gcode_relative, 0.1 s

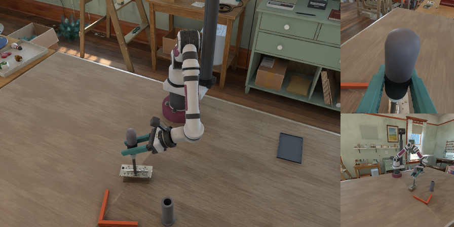R 444 9 949, 31 -85 -42, -94 -34 -1, 34. Camera 989 457 1718, -66 -34 -67, -45 89 -1

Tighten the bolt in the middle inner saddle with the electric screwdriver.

G91 G1 X0.1 Y-0.1 Z-0.5 A0.0 B0.0 C0.0 S0.3
